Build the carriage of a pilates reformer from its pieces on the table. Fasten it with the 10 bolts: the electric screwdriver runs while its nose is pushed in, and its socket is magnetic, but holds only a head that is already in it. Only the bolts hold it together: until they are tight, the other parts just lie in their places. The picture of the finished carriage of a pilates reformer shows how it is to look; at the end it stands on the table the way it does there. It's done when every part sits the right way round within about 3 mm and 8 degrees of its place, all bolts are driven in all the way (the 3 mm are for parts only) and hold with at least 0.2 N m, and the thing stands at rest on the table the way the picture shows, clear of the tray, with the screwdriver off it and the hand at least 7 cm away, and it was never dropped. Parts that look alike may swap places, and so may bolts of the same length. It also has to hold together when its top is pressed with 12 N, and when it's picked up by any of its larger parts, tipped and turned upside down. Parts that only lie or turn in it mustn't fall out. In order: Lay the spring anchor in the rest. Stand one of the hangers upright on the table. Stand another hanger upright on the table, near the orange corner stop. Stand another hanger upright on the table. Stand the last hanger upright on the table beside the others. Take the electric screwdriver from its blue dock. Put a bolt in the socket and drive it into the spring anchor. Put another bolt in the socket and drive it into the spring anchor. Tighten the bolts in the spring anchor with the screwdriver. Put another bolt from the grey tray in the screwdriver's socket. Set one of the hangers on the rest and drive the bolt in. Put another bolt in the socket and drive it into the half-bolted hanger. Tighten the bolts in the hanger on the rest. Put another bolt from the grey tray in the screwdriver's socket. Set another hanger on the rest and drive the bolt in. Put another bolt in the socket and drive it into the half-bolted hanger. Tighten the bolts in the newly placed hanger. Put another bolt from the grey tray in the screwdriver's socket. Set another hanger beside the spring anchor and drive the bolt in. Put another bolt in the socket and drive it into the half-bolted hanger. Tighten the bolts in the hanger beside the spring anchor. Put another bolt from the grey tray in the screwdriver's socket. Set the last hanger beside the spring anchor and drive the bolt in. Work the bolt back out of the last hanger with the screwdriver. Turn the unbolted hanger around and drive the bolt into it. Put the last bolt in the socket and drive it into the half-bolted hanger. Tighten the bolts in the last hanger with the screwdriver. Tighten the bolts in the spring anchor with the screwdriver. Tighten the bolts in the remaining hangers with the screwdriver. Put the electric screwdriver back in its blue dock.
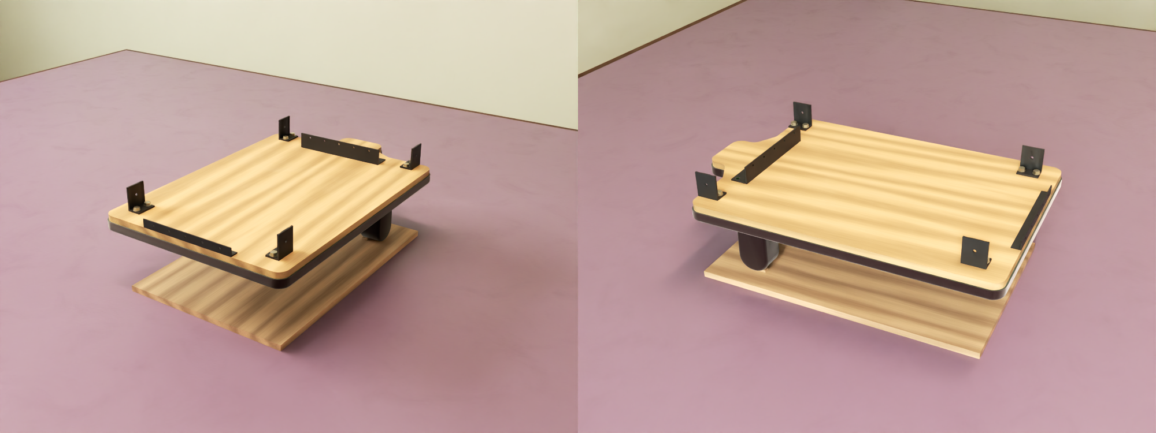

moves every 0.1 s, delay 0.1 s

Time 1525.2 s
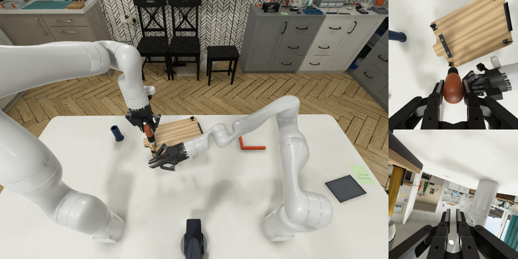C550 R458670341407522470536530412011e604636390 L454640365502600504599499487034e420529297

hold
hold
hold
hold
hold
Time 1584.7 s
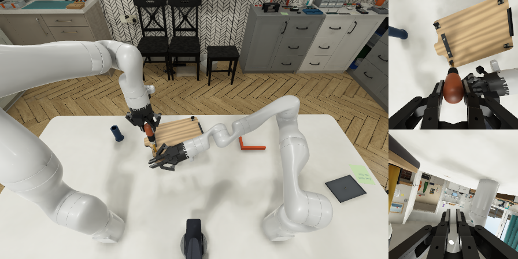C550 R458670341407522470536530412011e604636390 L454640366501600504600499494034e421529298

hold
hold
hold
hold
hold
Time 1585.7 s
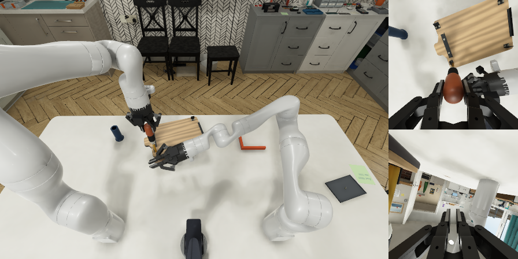C550 R458670341407522470536530412011e604636390 L454640366501600504600499494034e421529298

hold
hold
hold
hold
hold
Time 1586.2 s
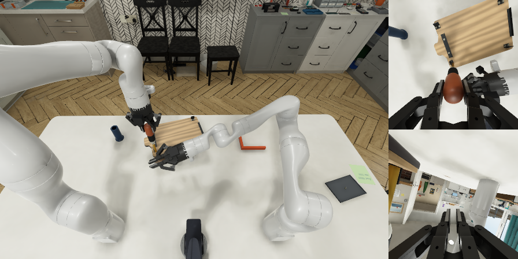C550 R458670341407522470536530412011e604636390 L454640366501600504600499494034e421529298

hold
hold
hold
hold
hold
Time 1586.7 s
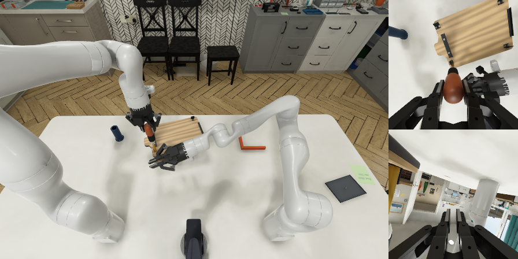C550 R458670341407522470536530412011e604636390 L454640366501600504600499494034e421529298

hold
hold
hold
hold
hold
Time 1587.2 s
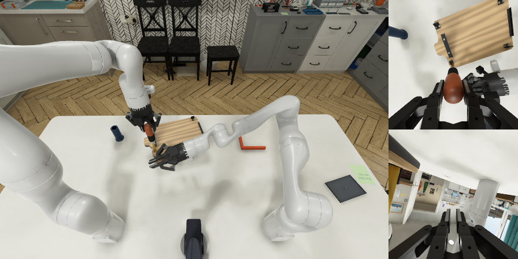C550 R458670341407522470536530412011e604636390 L454640366501600504600499494034e421529298

hold
hold
hold
hold
hold
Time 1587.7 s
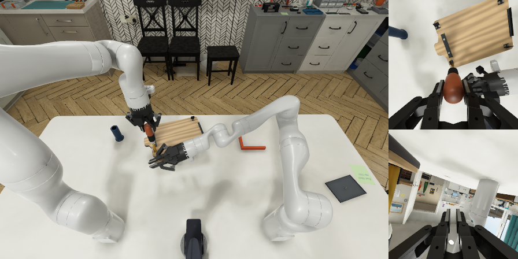C550 R458670341407522470536530412011e604636390 L454640366501600504600499494034e421529298

hold
L502499501500500500500
L503499502500500501500
L504499502500500502500
L504499501
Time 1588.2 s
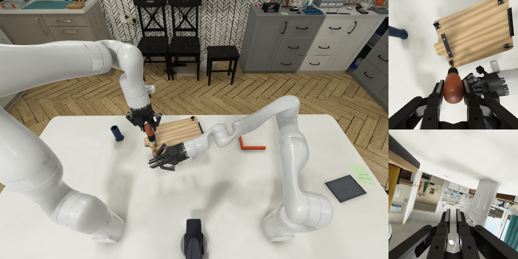C550 R458670341407522470536530412011e604636390 L454640366500600504600500495034e421529298

L504499501500500502500
L504500501500500502500
L505500501500500502500
L504501500500501502500
hold
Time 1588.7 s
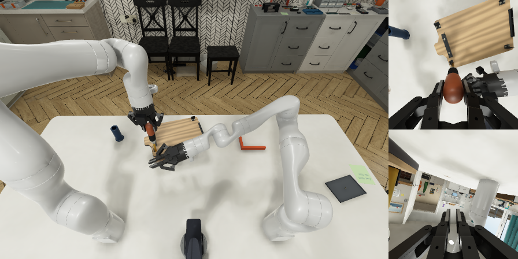C550 R458670341407522470536530412011e604636390 L455640366498600504600503495034e422529299

hold
hold
hold
hold
hold
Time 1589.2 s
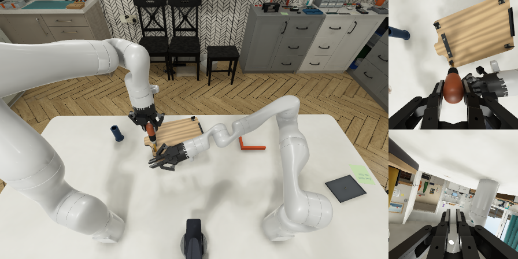C550 R458670341407522470536530412011e604636390 L456640366497600504600503494034e422529300

hold
hold
hold
hold
hold
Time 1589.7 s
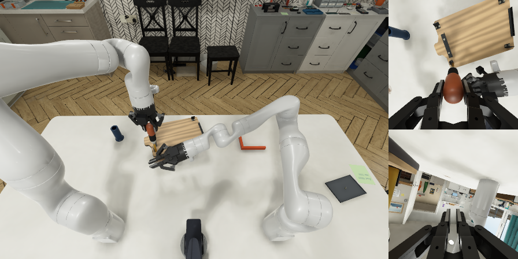C550 R458670341407522470536530412011e604636390 L456640366497600504600503494034e422529300

hold
hold
hold
hold
hold
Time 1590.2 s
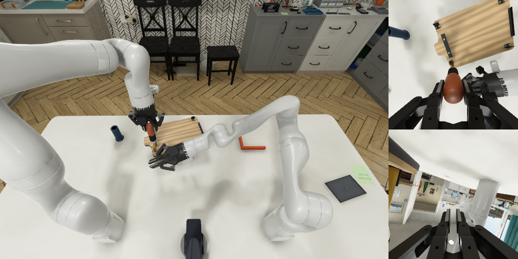C550 R458670341407522470536530412011e604636390 L456640366497600504600503494034e422529300

hold
hold
hold
hold
hold
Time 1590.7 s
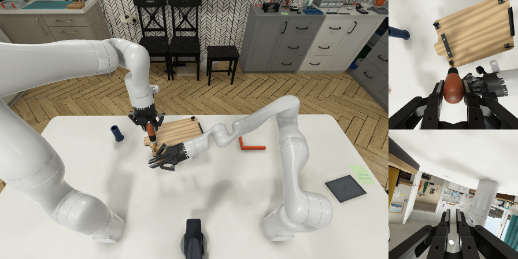C550 R458670341407522470536530412011e604636390 L456640366497600504600503494034e422529300

hold
hold
hold
hold
hold
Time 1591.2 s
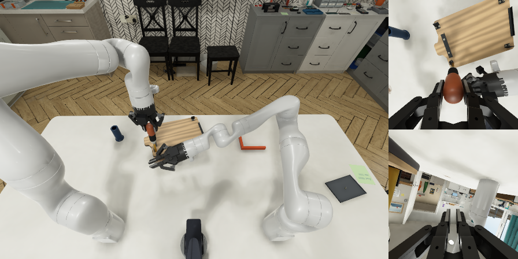C550 R458670341407522470536530412011e604636390 L456640366497600504600503494034e422529300

hold
hold
hold
hold
hold
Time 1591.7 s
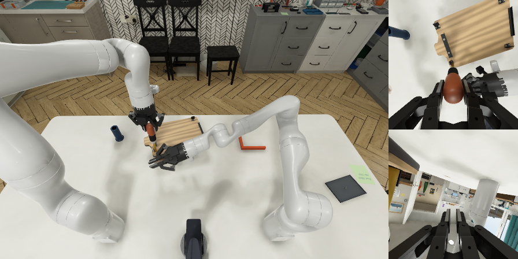C550 R458670341407522470536530412011e604636390 L456640366497600504600503494034e422529300

hold
hold
hold
hold
hold
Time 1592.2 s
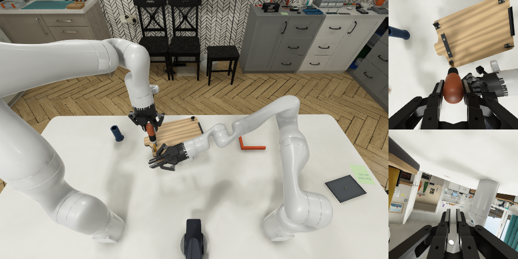C550 R458670341407522470536530412011e604636390 L456640366497600504600503494034e422529300

hold
hold
hold
hold
hold
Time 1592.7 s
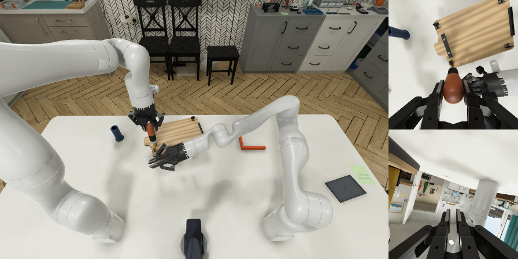C550 R458670341407522470536530412011e604636390 L456640366497600504600503494034e422529300

hold
hold
hold
hold
hold
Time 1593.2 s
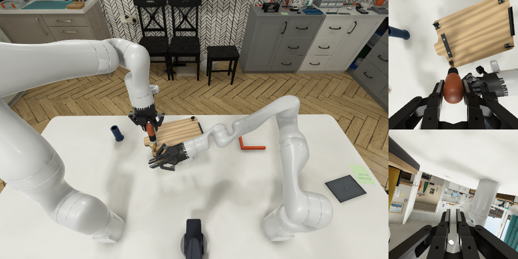C550 R458670341407522470536530412011e604636390 L456640366497600504600503494034e422529300

hold
hold
hold
hold
hold
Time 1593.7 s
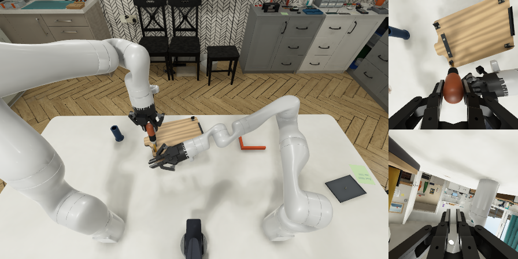C550 R458670341407522470536530412011e604636390 L456640366497600504600503494034e422529300

hold
hold
hold
hold
hold
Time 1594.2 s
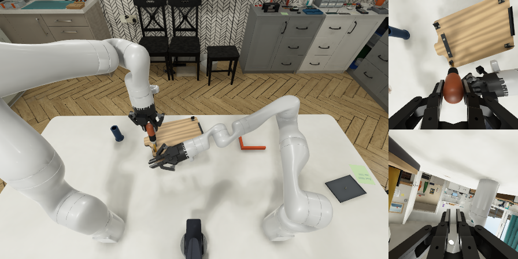C550 R458670341407522470536530412011e604636390 L456640366497600504600503494034e422529300

hold
hold
hold
hold
hold
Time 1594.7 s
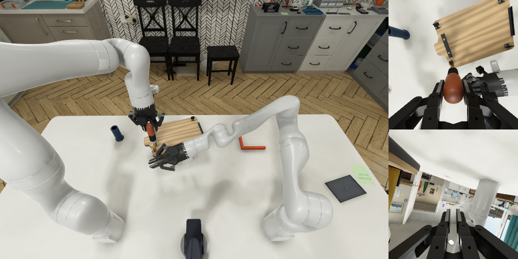C550 R458670341407522470536530412011e604636390 L456640366497600504600503494034e422529300

hold
hold
hold
hold
hold
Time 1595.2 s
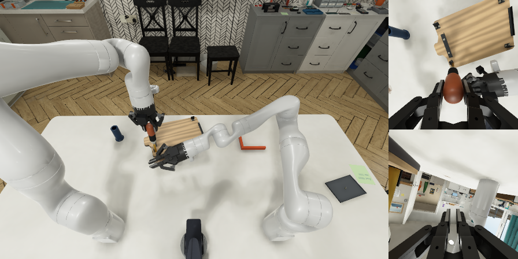C550 R458670341407522470536530412011e604636390 L456640366497600504600503494034e422529300

hold
hold
hold
hold
hold
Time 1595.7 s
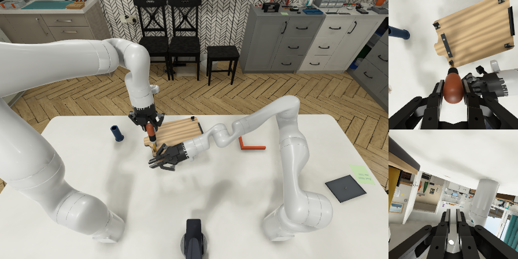C550 R458670341407522470536530412011e604636390 L456640366497600504600503494034e422529300

hold
hold
hold
hold
hold
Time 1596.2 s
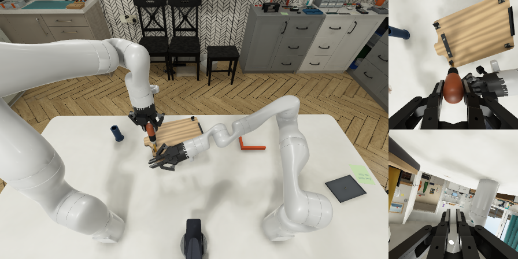C550 R458670341407522470536530412011e604636390 L456640366497600504600503494034e422529300

hold
hold
hold
hold
hold
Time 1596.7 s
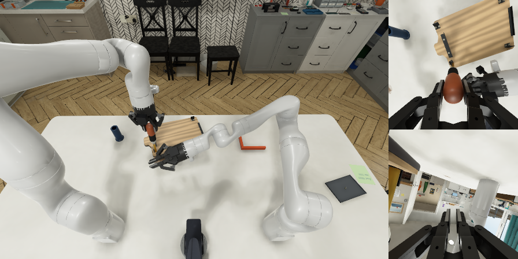C550 R458670341407522470536530412011e604636390 L456640366497600504600504494034e422529300

hold
hold
hold
hold
hold
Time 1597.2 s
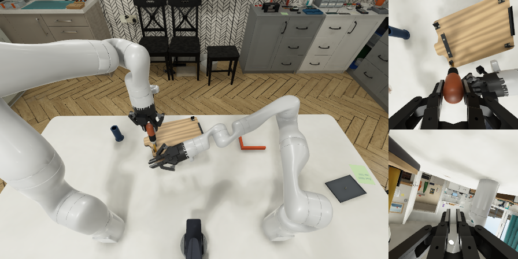C550 R458670341407522470536530412011e604636390 L456640366497600504600504494034e422529300

hold
hold
hold
hold
hold
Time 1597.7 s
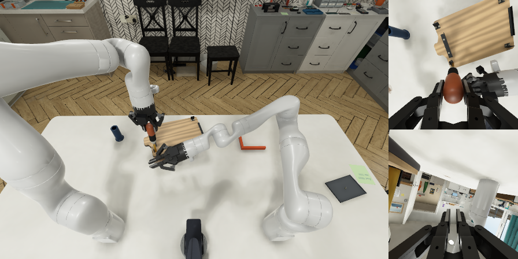C550 R458670341407522470536530412011e604636390 L456640366497600504600504494034e422529300

hold
hold
hold
hold
hold
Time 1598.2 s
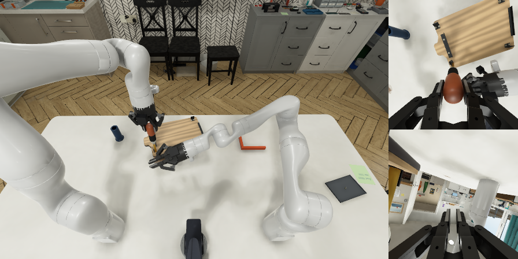C550 R458670341407522470536530412011e604636390 L456640366497600504600504494034e422529300

L501501501501500500500
L500501501501500499500
L499500502
L499499502501500498500
L499499502501500498500
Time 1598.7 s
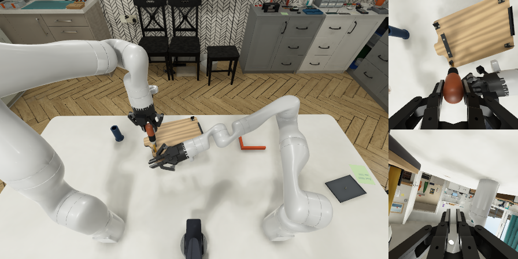C550 R458670341407522470536530412011e604636390 L455640366498600504600503494034e422529299

L499500502501500498500
L499499502501500498500
L499499502501500498500
L499498503501500498500
hold
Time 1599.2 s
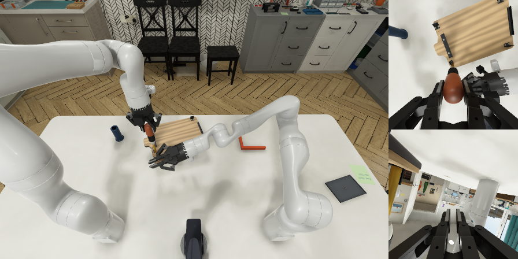C550 R458670341407522470536530412011e604636390 L454640366501600503600500494034e421529298

hold
hold
hold
hold
hold
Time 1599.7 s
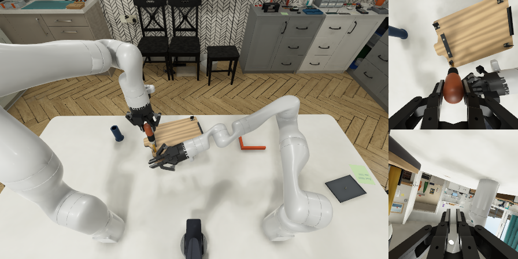C550 R458670341407522470536530412011e604636390 L454640366501600503600499494034e421529298

hold
hold
hold
L502499501
hold
